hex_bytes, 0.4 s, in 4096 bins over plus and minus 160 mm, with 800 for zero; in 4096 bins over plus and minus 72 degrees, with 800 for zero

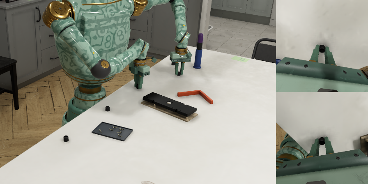R 40 834 1876, -1 100 0, 67 1 -74, 19. L 273 832 2079, 0 100 0, -98 0 -21, 19. Base. Camera 851, 2 42 91, 100 -5 0

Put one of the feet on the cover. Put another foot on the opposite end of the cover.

7E88265D18017FD847FFF86280B5E88008007F9FFF800800800
